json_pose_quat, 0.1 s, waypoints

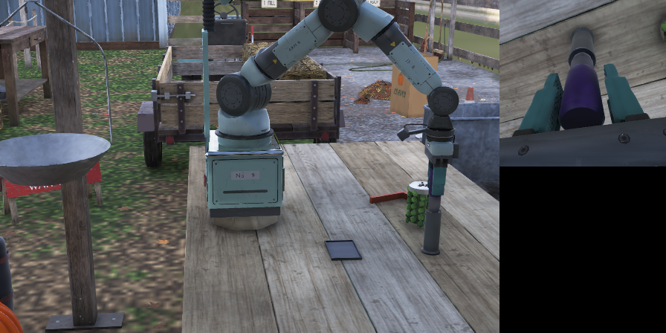R 464 -282 177, 0 0 -100, 15 99 0, 46. Camera -119 -1804 694, 7 96 -28, 100 -8 0
{"arm": {"position": [0.464, -0.282, 0.177], "rotation": [0.000, 0.074, 0.997, 0.000], "gripper": 0.046}}

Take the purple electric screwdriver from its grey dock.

{"arm": {"position": [0.464, -0.282, 0.162], "rotation": [0.002, 0.073, 0.997, -0.001]}}
